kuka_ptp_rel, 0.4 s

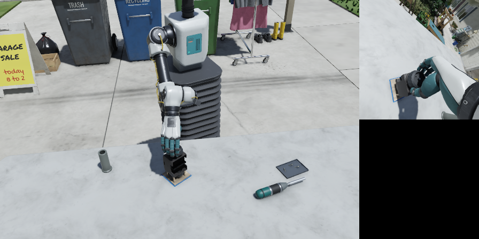R joints 41 7 93 -10 -95 19, 598 -320 919, 1 -2 -100, 90 -44 2, 55, tips 15 12 125, 21 81 125, 4 83 125, -12 77 121, -28 79 109. Torso joints 288. Base. Camera 1513 -626 1750, -77 28 -58, 38 92 -6

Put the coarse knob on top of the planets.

PTP_REL {A1 -0.39, A2 0.06, A3 -0.29, A4 0.08, A5 0.64, A6 0.16}
GRIP(40.7)
